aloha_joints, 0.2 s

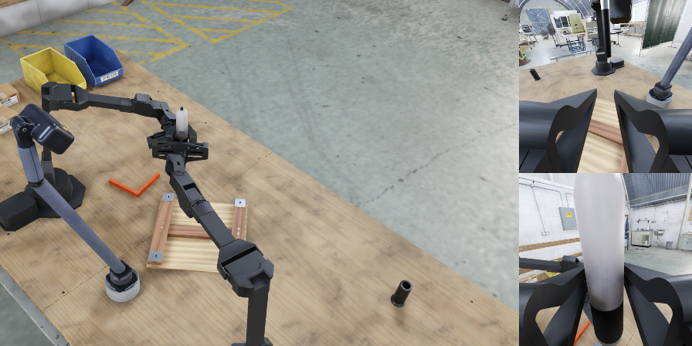R joints 77 5 81 -83 32 -98, 290 51 440, 71 71 -1, 71 -71 0, 32. L joints 29 9 99 76 82 65, 316 101 266, -42 -86 -27, -87 47 -14, 20. Camera -453 -778 1339, 59 43 -69, 66 -74 10
[0.513, 0.163, 1.721, 1.323, 1.432, 1.140, 0.31, 1.347, 0.093, 1.411, -1.454, 0.565, -1.709, 0.48]

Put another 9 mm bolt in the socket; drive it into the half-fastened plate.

[0.457, 0.193, 1.679, 1.234, 1.460, 0.896, 0.31, 1.347, 0.093, 1.411, -1.454, 0.565, -1.709, 0.32]
